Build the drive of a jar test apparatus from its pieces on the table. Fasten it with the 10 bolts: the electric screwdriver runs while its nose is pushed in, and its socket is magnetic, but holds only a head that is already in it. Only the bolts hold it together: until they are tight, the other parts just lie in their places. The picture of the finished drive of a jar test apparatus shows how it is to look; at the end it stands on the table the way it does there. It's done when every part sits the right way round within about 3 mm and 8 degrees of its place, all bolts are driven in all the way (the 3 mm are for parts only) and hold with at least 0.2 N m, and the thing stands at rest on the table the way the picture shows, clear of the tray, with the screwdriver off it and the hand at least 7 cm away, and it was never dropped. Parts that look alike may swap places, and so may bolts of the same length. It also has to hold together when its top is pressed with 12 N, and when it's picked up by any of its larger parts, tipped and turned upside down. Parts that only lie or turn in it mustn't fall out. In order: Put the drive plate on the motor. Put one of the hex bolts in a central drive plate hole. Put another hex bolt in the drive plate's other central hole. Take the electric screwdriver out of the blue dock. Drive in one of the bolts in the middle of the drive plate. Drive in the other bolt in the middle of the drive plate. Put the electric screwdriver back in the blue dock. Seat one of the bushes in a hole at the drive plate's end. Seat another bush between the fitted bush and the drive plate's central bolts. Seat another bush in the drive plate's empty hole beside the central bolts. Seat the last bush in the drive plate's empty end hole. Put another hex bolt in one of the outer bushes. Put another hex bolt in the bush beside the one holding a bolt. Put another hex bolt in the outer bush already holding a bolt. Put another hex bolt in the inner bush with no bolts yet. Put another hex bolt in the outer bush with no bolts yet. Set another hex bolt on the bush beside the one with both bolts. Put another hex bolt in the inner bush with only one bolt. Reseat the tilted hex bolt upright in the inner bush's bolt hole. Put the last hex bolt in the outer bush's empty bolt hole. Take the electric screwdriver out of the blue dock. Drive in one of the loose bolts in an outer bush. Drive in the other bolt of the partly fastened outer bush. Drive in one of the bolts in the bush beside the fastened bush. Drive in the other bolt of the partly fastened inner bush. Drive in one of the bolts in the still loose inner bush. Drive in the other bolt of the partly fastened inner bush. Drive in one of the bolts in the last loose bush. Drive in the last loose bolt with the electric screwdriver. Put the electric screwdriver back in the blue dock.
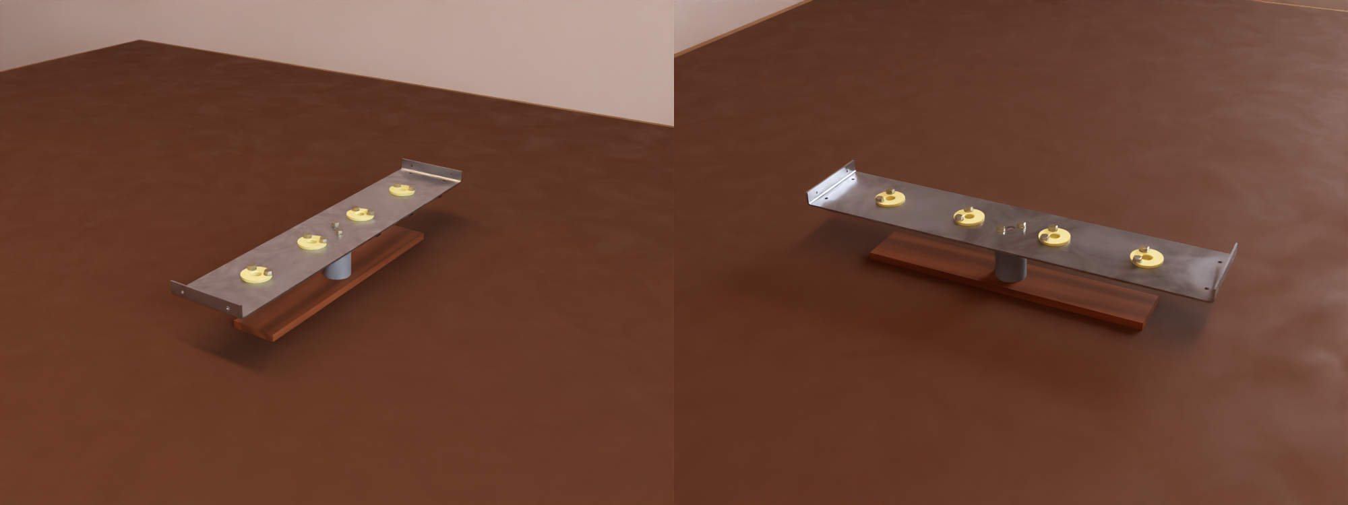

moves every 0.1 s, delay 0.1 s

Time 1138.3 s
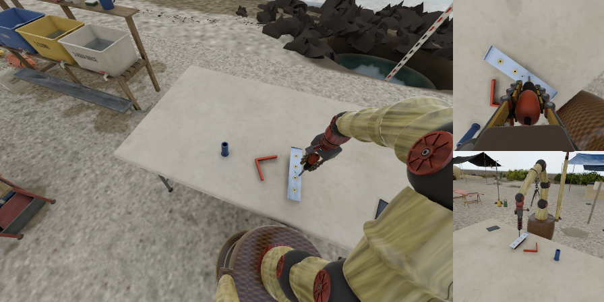C558 R593673342499600501539502408031e562535267

R494500495
R496500497
hold
R500498499
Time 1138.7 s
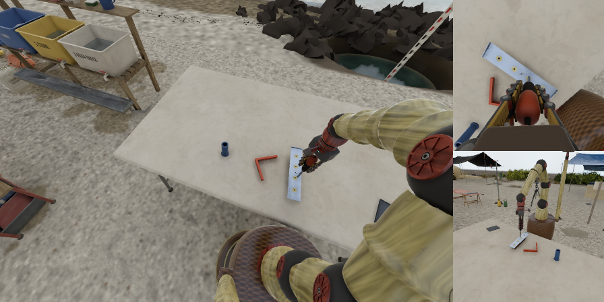C558 R591673341499600501539502408031e562535266

hold
hold
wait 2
R500499499
R500501499
